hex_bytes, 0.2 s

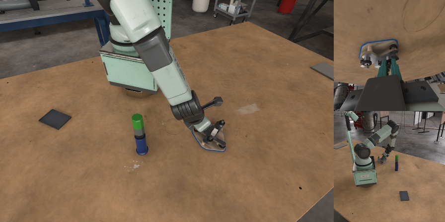R 160 536 408, 43 84 33, -52 -7 85, 13. Camera 605, 2 75 67, 100 -3 0

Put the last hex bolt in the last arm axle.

8087FE80D800800800FEF
